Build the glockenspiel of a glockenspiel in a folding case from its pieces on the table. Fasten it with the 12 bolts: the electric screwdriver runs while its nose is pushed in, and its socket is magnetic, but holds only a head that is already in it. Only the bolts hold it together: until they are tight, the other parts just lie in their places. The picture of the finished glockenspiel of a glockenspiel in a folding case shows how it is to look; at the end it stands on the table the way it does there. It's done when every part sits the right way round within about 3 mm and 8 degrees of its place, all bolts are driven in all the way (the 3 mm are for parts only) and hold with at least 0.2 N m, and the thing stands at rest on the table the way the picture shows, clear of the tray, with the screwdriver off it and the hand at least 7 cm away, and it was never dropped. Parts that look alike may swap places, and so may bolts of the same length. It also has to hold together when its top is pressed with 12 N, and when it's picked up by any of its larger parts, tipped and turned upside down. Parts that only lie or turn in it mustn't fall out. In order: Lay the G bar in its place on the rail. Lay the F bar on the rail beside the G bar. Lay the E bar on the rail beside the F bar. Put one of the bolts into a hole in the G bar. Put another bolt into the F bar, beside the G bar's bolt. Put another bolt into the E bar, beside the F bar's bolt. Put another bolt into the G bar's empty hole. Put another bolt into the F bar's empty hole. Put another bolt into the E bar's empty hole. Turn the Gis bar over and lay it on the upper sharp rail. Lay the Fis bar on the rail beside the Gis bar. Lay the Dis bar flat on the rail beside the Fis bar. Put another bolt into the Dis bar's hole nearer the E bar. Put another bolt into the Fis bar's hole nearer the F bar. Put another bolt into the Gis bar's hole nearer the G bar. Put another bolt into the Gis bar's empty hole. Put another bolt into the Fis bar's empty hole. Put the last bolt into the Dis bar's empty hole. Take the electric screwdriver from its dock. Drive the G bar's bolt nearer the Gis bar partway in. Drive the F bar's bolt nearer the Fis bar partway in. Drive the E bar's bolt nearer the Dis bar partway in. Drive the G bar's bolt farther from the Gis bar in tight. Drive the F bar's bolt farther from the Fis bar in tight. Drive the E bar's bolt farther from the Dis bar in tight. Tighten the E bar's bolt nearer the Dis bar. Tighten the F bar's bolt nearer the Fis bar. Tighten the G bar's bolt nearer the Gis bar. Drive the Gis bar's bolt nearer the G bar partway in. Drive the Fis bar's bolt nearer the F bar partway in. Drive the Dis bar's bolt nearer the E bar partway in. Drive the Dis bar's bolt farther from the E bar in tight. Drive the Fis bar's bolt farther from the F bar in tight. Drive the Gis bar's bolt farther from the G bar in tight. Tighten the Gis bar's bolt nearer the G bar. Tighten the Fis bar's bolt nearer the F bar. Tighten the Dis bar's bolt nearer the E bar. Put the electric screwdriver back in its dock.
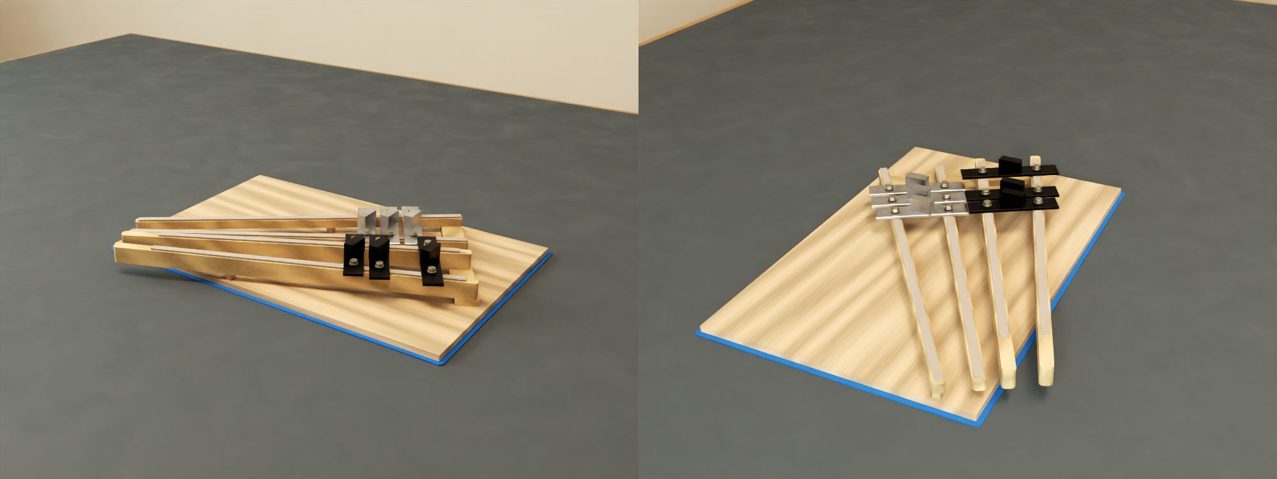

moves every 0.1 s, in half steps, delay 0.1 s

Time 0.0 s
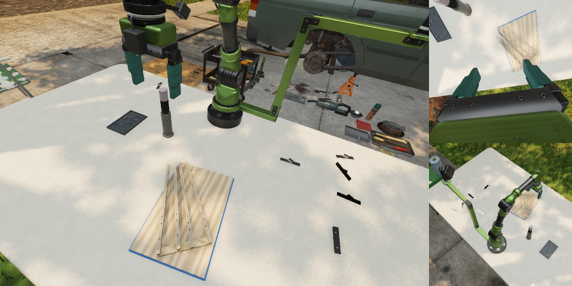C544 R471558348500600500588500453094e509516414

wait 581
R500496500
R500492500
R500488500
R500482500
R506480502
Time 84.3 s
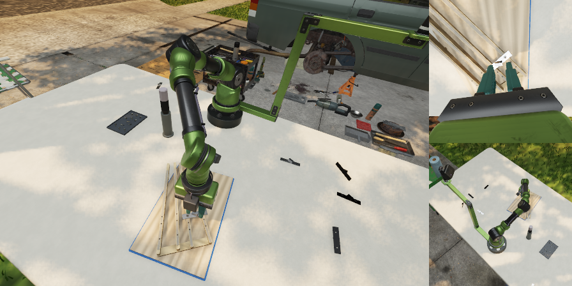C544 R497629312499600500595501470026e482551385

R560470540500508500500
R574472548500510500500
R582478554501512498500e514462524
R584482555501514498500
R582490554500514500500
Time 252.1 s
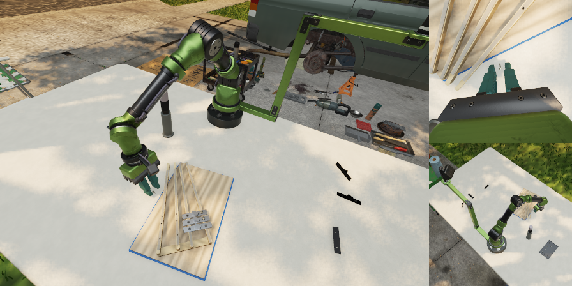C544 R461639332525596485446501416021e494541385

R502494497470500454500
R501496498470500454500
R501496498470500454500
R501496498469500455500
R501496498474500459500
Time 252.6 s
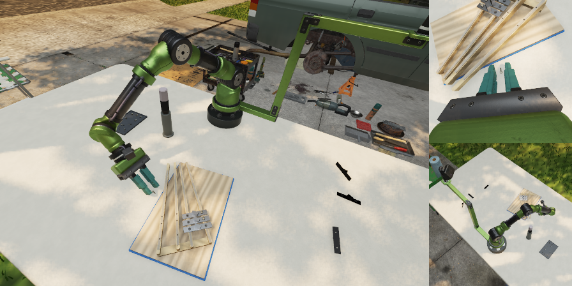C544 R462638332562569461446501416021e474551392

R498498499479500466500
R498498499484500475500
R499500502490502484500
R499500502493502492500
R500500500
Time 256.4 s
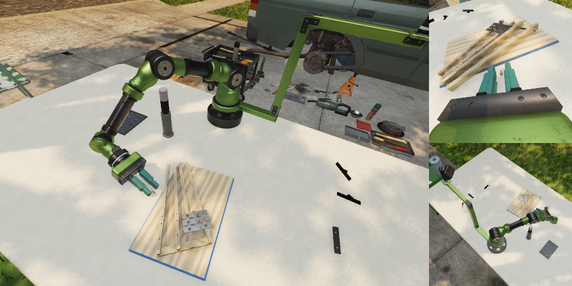C544 R462639332577539450446500416021e462565397

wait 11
R500502500500500500479
hold
hold
hold
hold
hold
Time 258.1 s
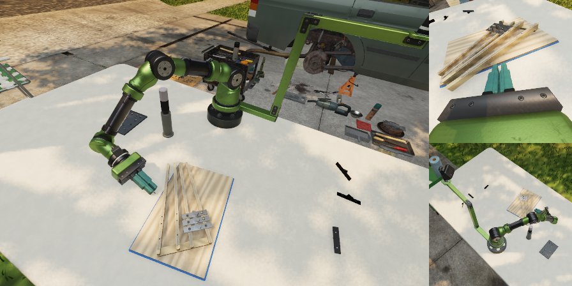C544 R462639332578539450446500416006e462565397

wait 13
R500498500
R500492500
R500486500
R503480500
R504474498502498501500
R511472493504498508500
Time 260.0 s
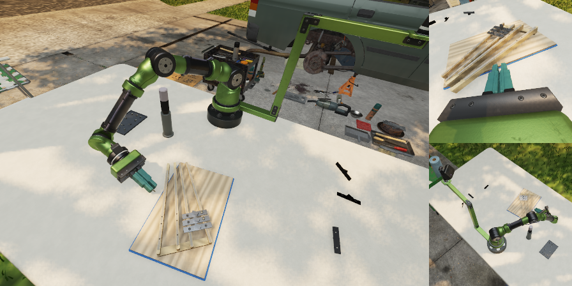C544 R462635332577539450446500416006e463563398

R521470486508498516500
R533466477513498525500
R546464470518498535500e571420484
R556466465521496542500
R558472462523494546500
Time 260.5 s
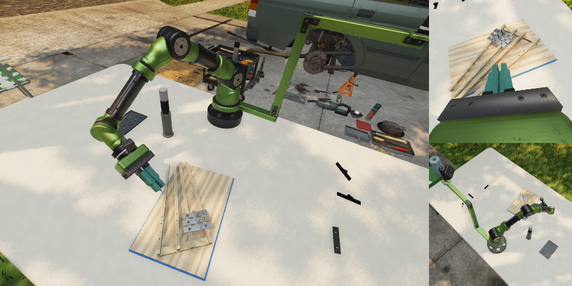C544 R471626326567561457448497415006e474547395

R560478458523494548500
R560486458525494550500
R560494458526494548500
R563502458527494549500
R564508461527494549500
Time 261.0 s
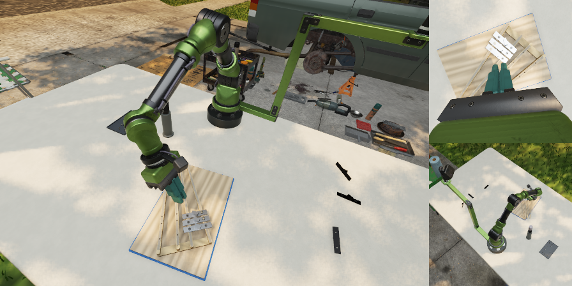C544 R488622315533592479455496411006e501534388

R561514461527492547500
R556518465525494543500
R545520472518496535500
R532522479514496524500
R517520488509498515500
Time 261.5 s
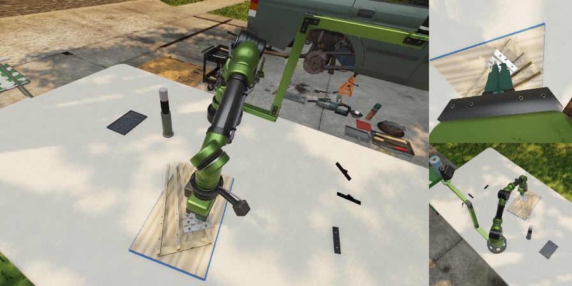C544 R502626306496600501461499408006e524542376

R508518493
R501512498
R501508498
hold
hold
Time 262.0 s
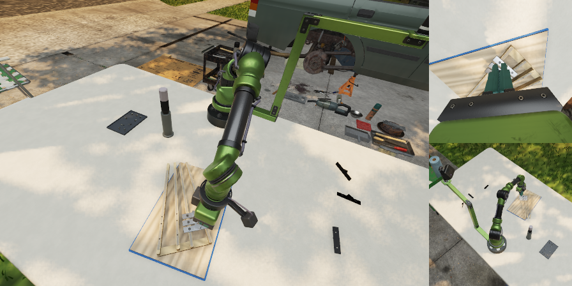C544 R504630304491600503462500408006e527547373

hold
hold
R499500502502500501500
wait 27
R503500500
R506502499
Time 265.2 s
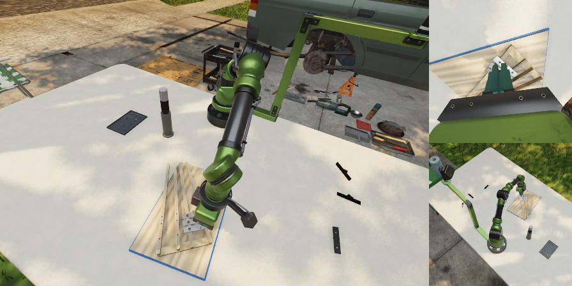C544 R504630304491599504462500408006e527547373

R508504496
R511508496
R511508496
R507510498
R504512498
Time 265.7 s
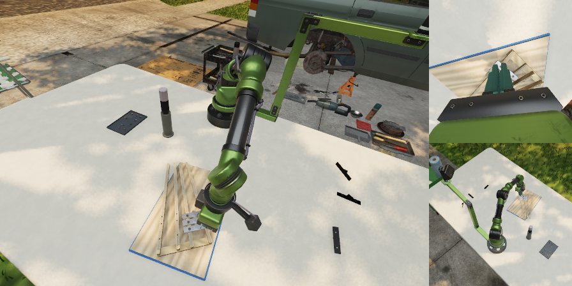C544 R506632303491599504462500408006e528548373

R503512500
R500510500
R500506500
R500504500
R500504500
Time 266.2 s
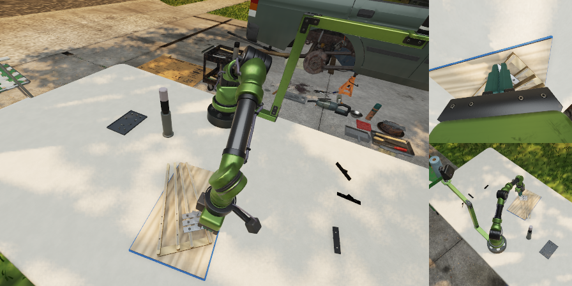C544 R506634303491599504462500408006e528549372

R500504500
hold
hold
R500500500
hold
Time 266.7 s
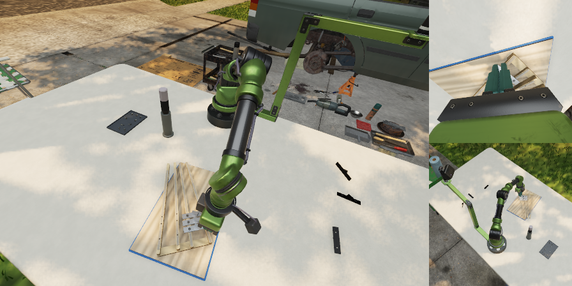C544 R506635303491599504462500408006e528550372

hold
hold
hold
hold
hold
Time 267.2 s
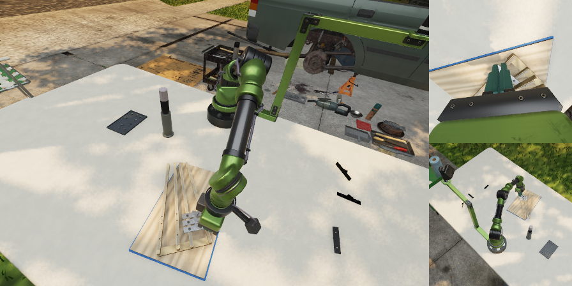C544 R506635303491599504462500408006e528550372

R499502502
hold
R499504502
hold
R500504500
R500504500
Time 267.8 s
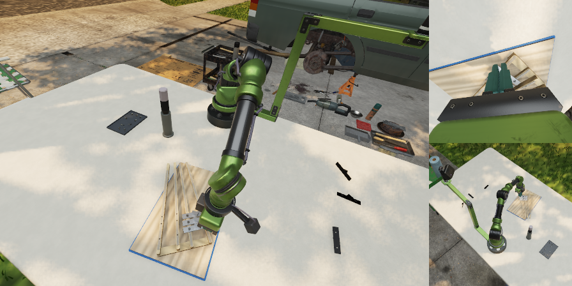C544 R506635304491599504462500408006e528550372

hold
hold
hold
hold
hold
hold
hold
hold
hold
hold
hold
hold
R502504501
hold
hold
R499504502
hold
hold
R500504500
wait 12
R502504501
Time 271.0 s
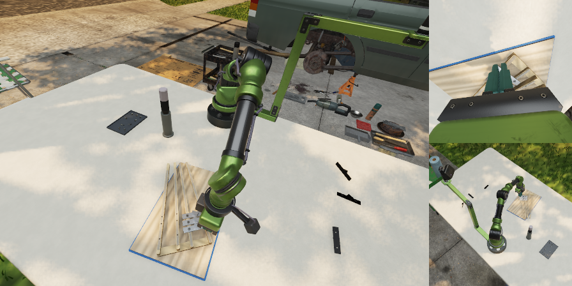C544 R506636304491599504462500408006e528550372

R504504501
hold
R502504501
R500504503
R498504503
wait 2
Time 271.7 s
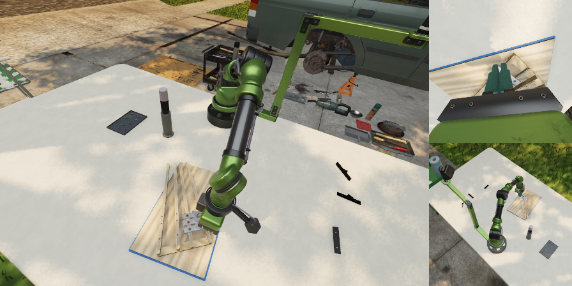C544 R506635304491599504462500407006e529549372

R497504500
hold
R498504499
hold
R501504498
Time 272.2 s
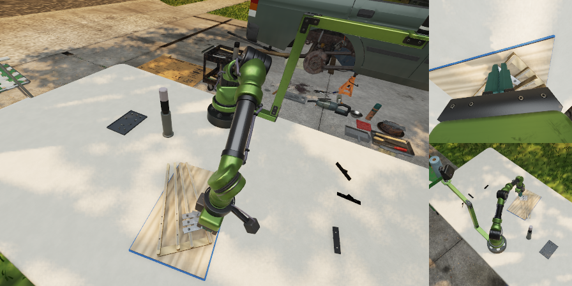C544 R506636304491599504462500408006e528550372

hold
R503504500
hold
hold
R503504502
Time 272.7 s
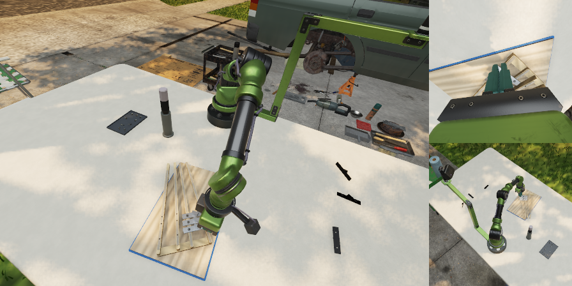C544 R506636303491599504462500408006e528550372

hold
R500504503
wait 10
R499502502
hold
R499502502500500500514
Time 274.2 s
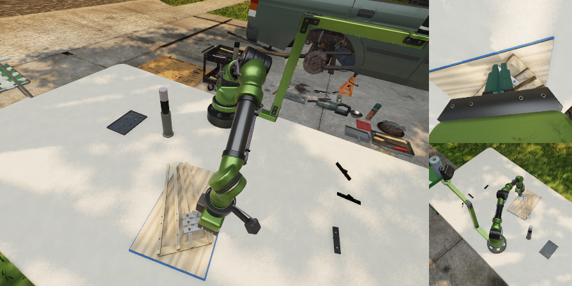C544 R506636303491600504462500407006e528550372

R499502502500500500504
hold
hold
hold
hold
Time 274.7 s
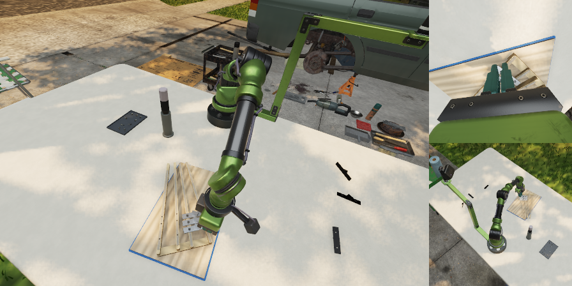C544 R506636304491600504462500407010e528550372

hold
hold
hold
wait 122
R500498500
R500494500
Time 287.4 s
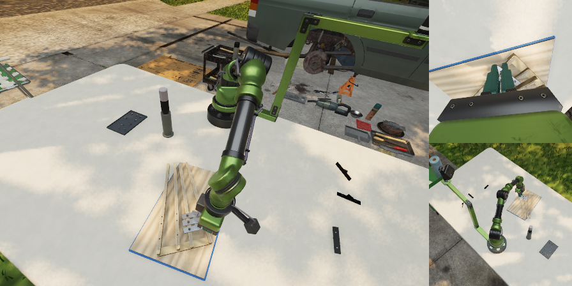C544 R506636304491600504462500407010e528550372

R500488500
R500484500
R498480503500498500500
R495476506500498500503
R486472517501496498500
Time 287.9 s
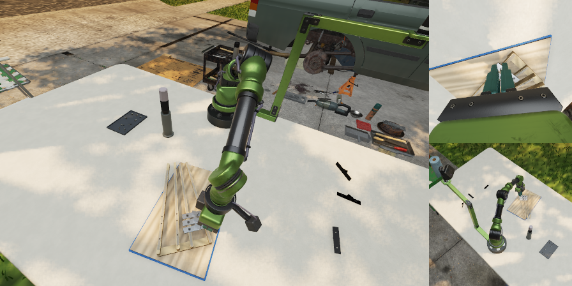C544 R506632304491600504463500407010e528548373

R477470533501490498500
R466470547501486498500
R458470561501482498500
R450470570501480498500
R448470573503478500500
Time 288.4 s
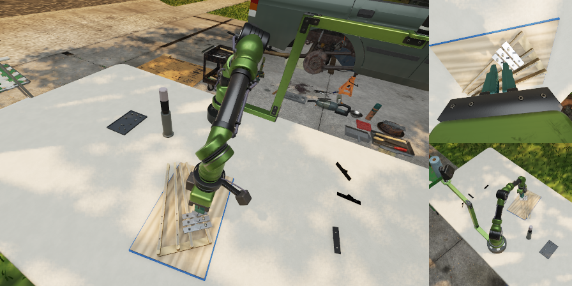C544 R499624314492600503472501404013e525537381

R445472574503474500500
R444474575501472498500
R445474576502472497500
R447474578504472498500
R444472578504470498500
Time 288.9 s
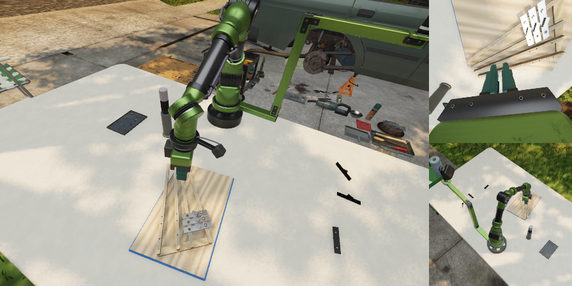C544 R484617334493600502496502400013e518524395

R442472577502468497500
R444474575501466498500
R445474574503466500500
R446476572504466498500
R449476569502466497500
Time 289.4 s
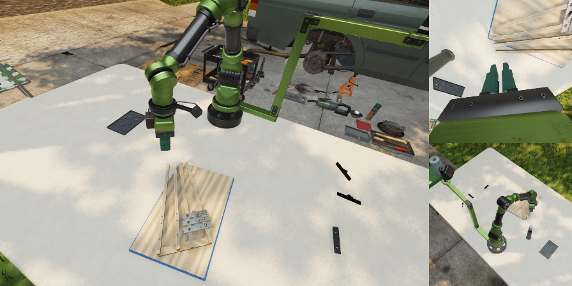C544 R468609355494600502527504404013e513517410

R449478569501464498500
R447482571501462498500
R445486574502462497500
R444488575502460497500
R444494578501458498500
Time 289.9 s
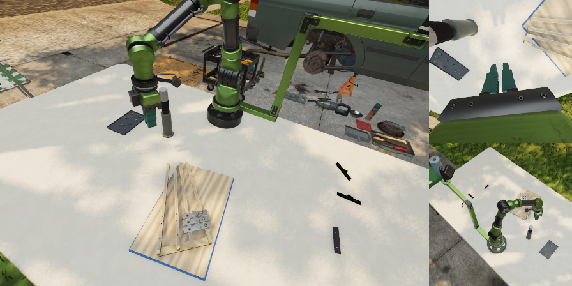C544 R454604375496600501558504419013e510514419

R446496579501458498500
R445498576501458498500
R445500574501458498500
R449506569501462498500
R454514565500466497500
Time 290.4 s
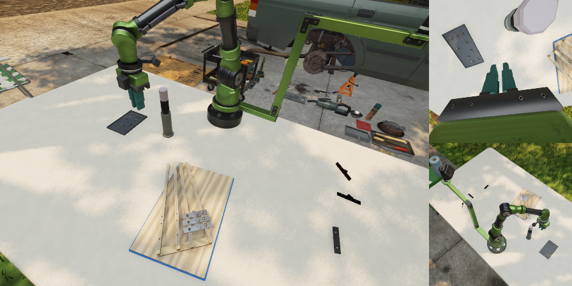C544 R439603396498600501585502447013e505514423

R459528559498470499500
R463544550500474500500
R468560544502478501500
R470572538500480500500
R474578533500482500500
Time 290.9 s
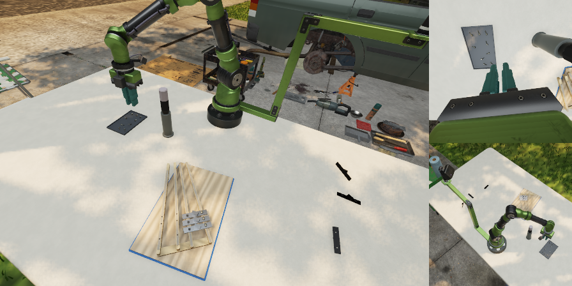C544 R428613411499600500596501471013e495518422

R475576531500486500500
R482566526500488500500
R488552519500492500500
R493536509500496500500
R495520503
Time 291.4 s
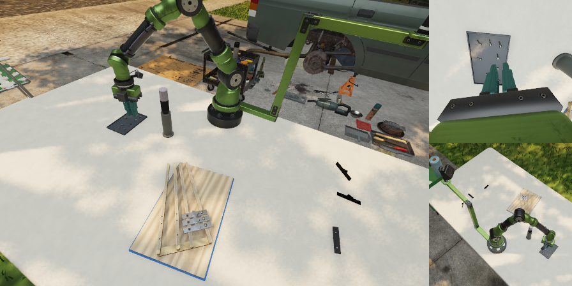C544 R422631419500600500599500484013e482525421

R498508503
R500502500
hold
hold
hold
hold
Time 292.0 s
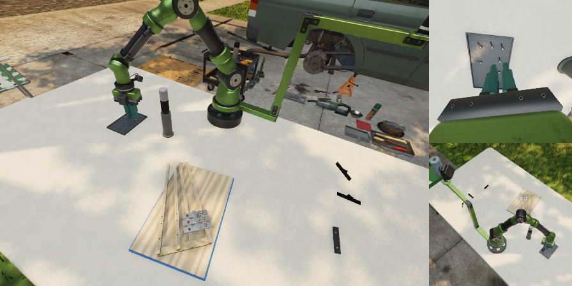C544 R422634420500600500599500485013e480526421

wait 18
R499504504
R501510508
R501516511
R501518511
R501520508
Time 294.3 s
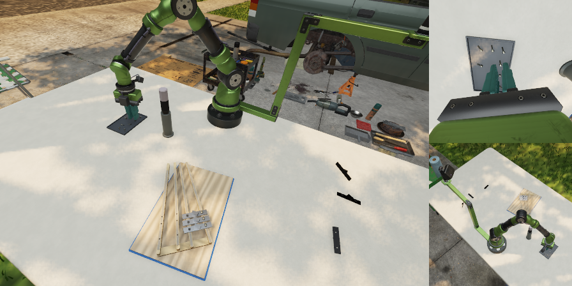C544 R422637421500600500599500485013e479527421

R501520506
R500516503
R502512501
R500508500
R500504500500500500487
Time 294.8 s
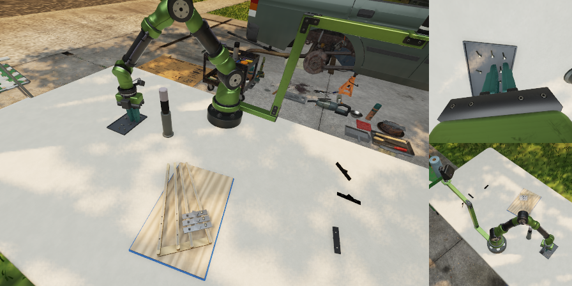C544 R422641422500600500599500485013e477528422

hold
hold
hold
hold
hold
hold
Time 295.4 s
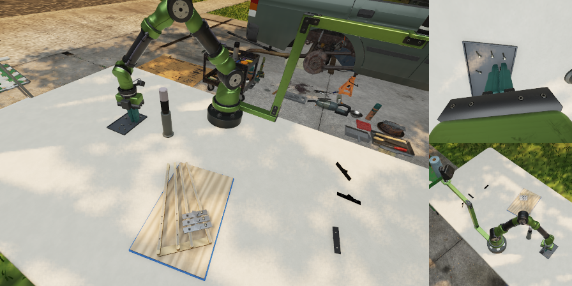C544 R422641422500600500599500485006e476529421

hold
hold
hold
hold
Re497496520
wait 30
R500498500
R500496500
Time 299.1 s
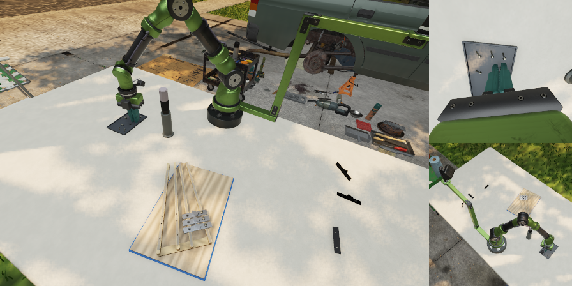C544 R422641422500600500599500485006e476528424

R500492500
R500486500
R501480498
R501474496
R503464492500506500500
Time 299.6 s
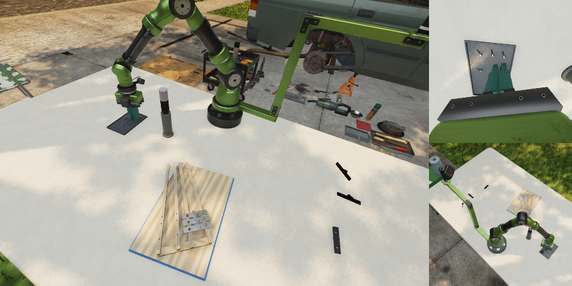C544 R422638422500600500599500485006e478527424

R505450487500510500500
R512440479500514500500
R513430470500520500500
R516422467500524500500
R516418464500524500500
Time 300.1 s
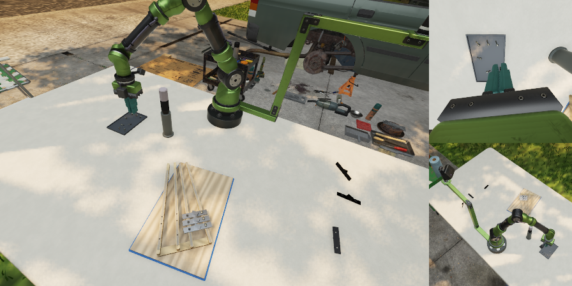C544 R424624418499600500597501474006e487521424

R516426460501526498500
R520436452500532497500
R523454444498538499500
R527472437500542500500
R531490431500548500500
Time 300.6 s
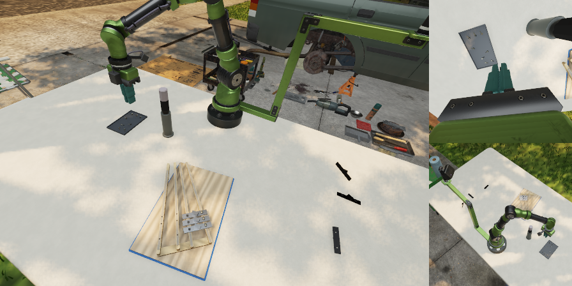C544 R429605405500600500585500448006e498516424

R534502425500552500500
R533512422500552500500
R533516422500554500500
R533520422498554499500
R535528423498550499500
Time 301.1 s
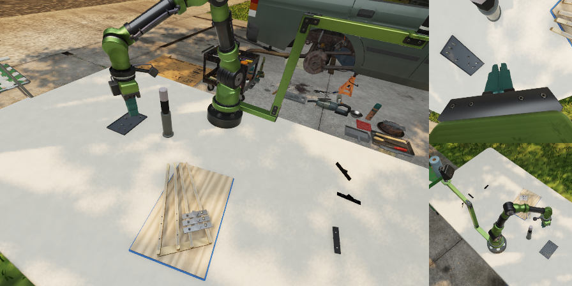C544 R438606385499600501551501414006e501517417

R534536425500548500500
R531542425499548502500
R531546425499546502500
R532550426500546500500
R534550425500544500500
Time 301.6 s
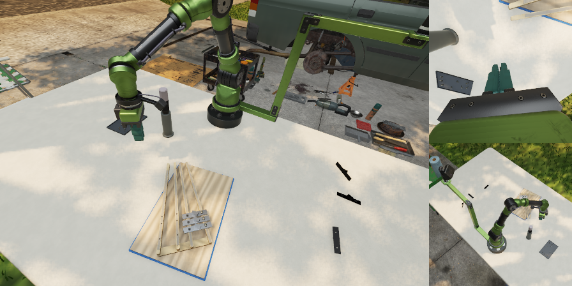C544 R447616364499600501508501400006e502522405

R535550423497544500500
R535548423497542500500
R535548423500540500500
R531548431500536500500
R527546440499530502500
